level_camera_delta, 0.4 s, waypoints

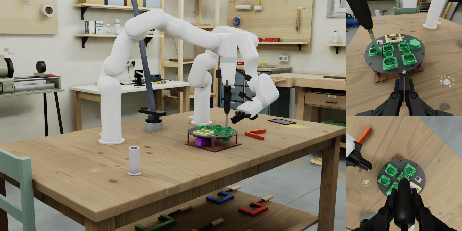R 252 257 1902, 1 100 -1, -18 -1 -98, 31. L 315 392 2036, -79 44 -44, -49 0 87, 2. Camera 498, 0 18 98, 100 0 0

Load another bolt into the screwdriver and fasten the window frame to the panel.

R499496500500496500469 L500500500500500500499
